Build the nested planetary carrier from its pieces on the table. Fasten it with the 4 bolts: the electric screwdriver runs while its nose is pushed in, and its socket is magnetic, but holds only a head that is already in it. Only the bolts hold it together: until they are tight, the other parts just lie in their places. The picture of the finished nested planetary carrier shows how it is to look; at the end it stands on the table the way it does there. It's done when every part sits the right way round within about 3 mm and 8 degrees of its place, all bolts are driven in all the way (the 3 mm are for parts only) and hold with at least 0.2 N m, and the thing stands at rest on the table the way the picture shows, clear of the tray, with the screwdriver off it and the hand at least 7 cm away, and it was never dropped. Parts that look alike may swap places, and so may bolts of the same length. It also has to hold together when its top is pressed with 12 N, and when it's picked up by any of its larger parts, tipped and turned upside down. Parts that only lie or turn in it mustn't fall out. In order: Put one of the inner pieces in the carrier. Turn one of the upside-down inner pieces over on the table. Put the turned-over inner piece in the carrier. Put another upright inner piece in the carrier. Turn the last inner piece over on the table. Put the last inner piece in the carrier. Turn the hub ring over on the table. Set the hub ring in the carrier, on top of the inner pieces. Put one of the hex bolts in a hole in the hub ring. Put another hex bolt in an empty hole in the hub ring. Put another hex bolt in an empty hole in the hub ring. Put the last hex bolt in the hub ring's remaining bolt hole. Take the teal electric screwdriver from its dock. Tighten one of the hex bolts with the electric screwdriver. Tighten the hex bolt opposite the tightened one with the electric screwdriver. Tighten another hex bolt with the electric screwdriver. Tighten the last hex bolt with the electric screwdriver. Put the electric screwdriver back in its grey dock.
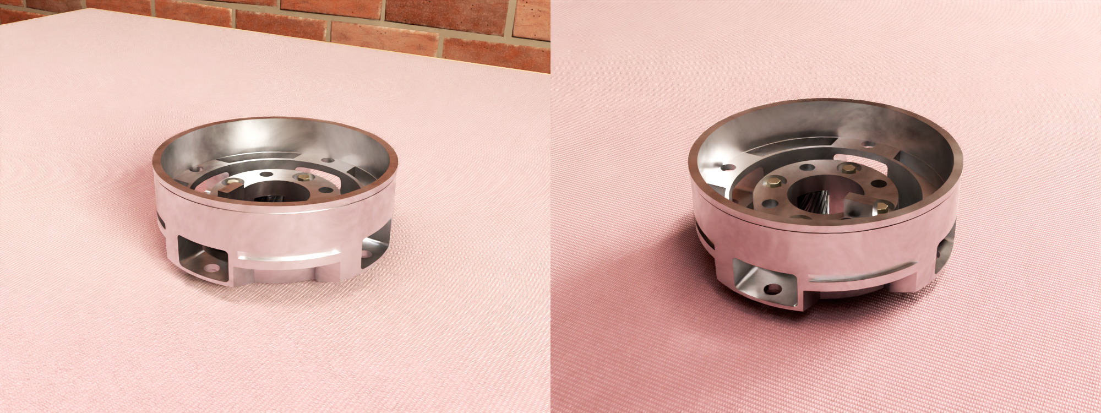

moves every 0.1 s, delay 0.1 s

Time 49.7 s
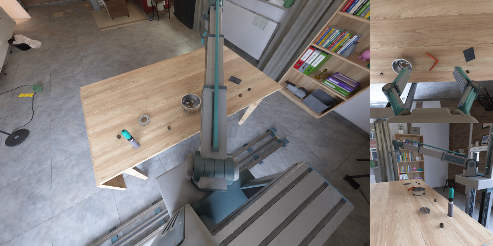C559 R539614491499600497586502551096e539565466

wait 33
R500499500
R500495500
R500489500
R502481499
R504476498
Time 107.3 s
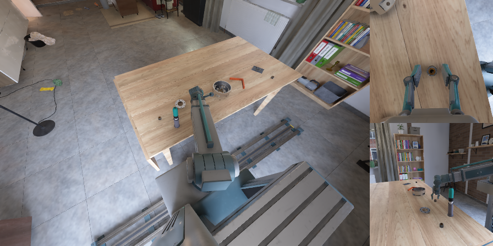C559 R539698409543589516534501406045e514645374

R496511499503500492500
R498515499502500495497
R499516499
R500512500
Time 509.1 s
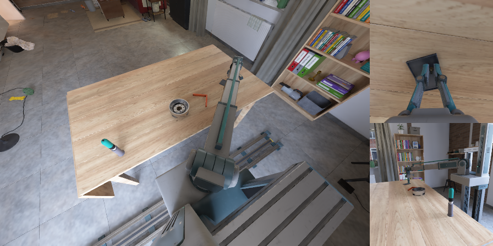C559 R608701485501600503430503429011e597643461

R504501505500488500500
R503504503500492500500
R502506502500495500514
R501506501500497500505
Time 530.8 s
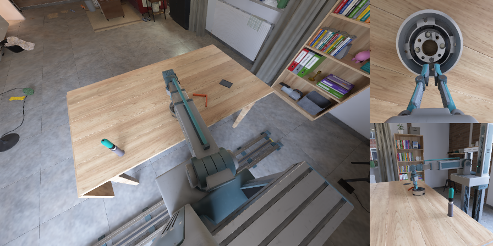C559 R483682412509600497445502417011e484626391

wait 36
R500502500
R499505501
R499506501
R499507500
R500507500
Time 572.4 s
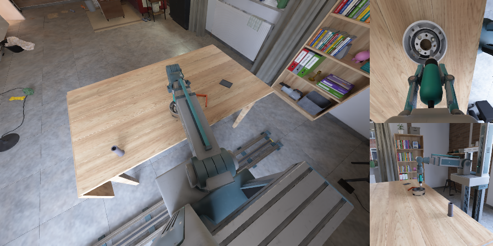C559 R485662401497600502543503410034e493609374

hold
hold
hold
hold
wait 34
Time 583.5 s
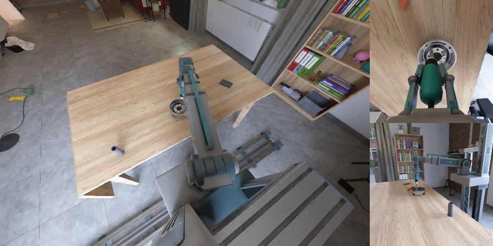C559 R497660416489599504542508410034e506608387

R500502500500500499500
R498502501500500498500
R496502501499500497500
R494502502499500496500
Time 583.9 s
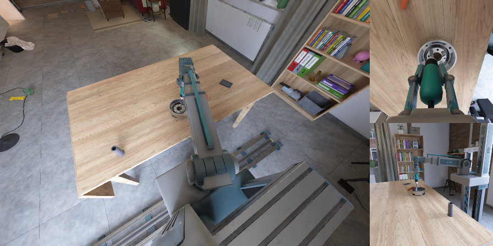C559 R497660416490599504542508410034e505608387

R494502502499500496500
R493502502499500496500
R494502502499500496500
R495503502499500497500
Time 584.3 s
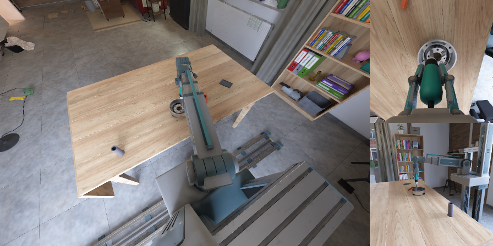C559 R495660417495600502543504410034e501608389

R497503501
hold
hold
R500503500
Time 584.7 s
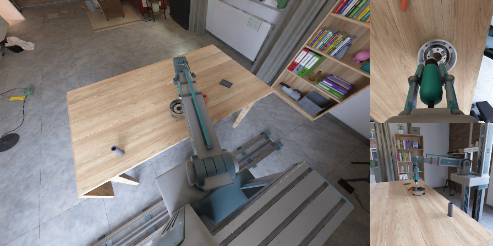C559 R494660417497600502543503410034e499608389

hold
R500504500
hold
hold
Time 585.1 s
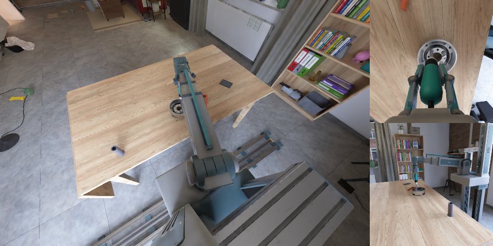C559 R494661417497600502543503410034e499608389

R499503500
hold
R499504500
hold
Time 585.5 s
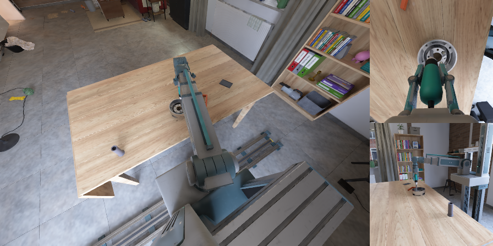C559 R494661417498600502543503410034e499608389

R500504501
hold
R500504501
hold
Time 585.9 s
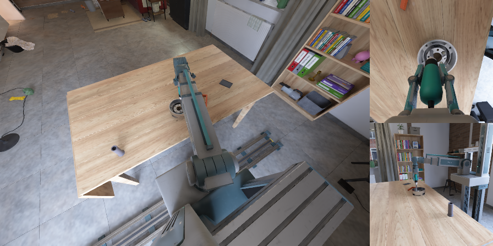C559 R494661417497600502543503410034e499608390

hold
hold
R499504500
hold
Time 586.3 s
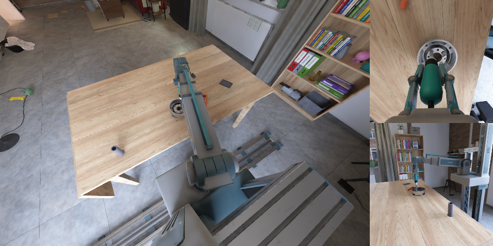C559 R494662417497600502543503410034e499609390

hold
hold
hold
hold
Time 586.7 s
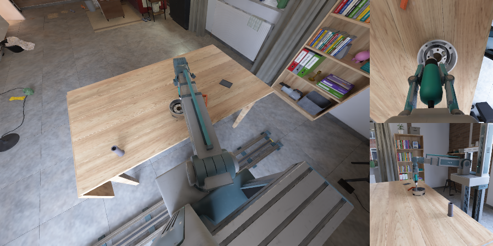C559 R494662417498600502544503410034e499609389

hold
hold
hold
hold
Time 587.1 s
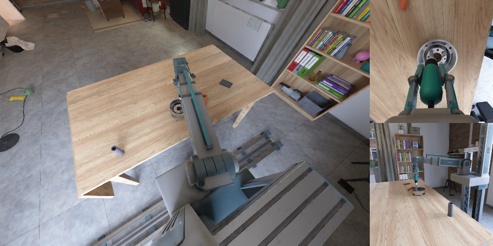C559 R494662417498600502543503410034e499609389

hold
hold
hold
hold
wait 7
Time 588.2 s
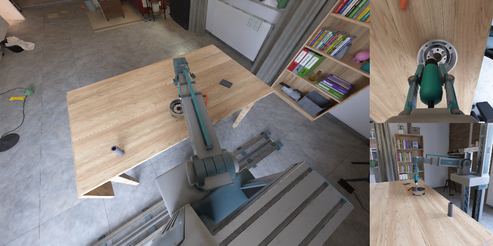C559 R494662417498600502543503410034e499609389

hold
hold
hold
hold
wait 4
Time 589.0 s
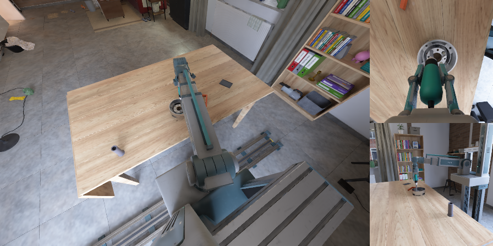C559 R494662417498600502543503410034e499609389

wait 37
R500501501
R500498501
R499493500
R499486500
R499481497
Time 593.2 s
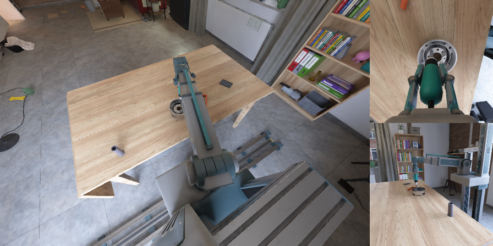C559 R494661417498600501543502410034e499608389

R501479490502500500500
R504485480503500500500
R506491469504500499500
R507494463505500499500
